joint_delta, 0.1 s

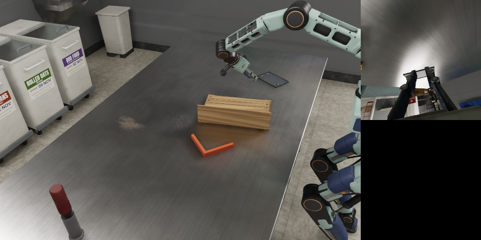R joints 1 64 0 63 -37 80 -46, 573 -177 62, -35 -59 -73, 87 -50 -1, 28. Torso joints 306. Base. Camera 192 1237 859, 41 -70 -59, -88 -46 -6

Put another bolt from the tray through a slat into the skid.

R502542455481460519499500 B500500500
